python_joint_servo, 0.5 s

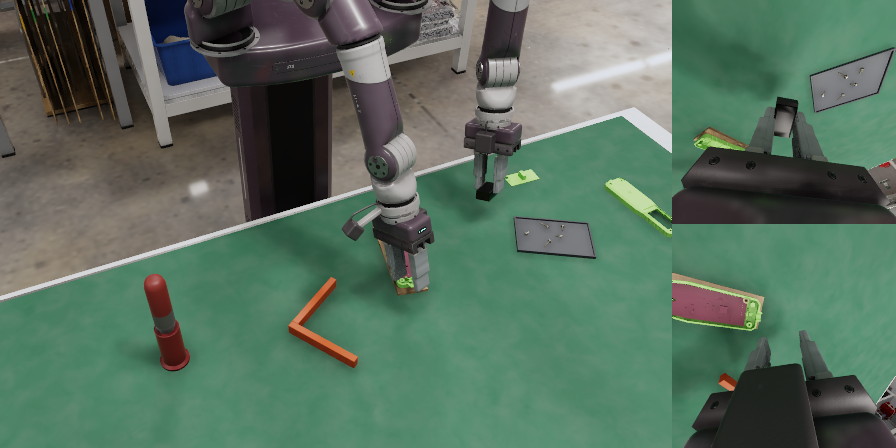R joints -16 51 28 75 -13 7 -76, 553 -55 838, 32 6 -95, 92 24 32, 43. L joints 6 35 35 108 -26 -15 -40, 420 201 849, 28 -9 -96, 84 51 20, 27. Torso joints 756. Base. Camera 1166 -502 1682, -64 32 -69, 44 90 1
right.servo_j([-0.279, 0.886, 0.483, 1.317, -0.235, 0.121, -1.327])
right.gripper.move(0.043)
left.servo_j([0.103, 0.608, 0.608, 1.887, -0.457, -0.263, -0.695])
left.gripper.move(0.027)
torso.move(0.756)
base.move(0.000, 0.000, 0.000)

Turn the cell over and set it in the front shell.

right.servo_j([-0.200, 0.965, 0.351, 1.475, -0.574, -0.254, -1.470])
left.servo_j([0.138, 0.641, 0.626, 1.803, -0.699, -0.472, -0.919])
left.gripper.move(0.021)
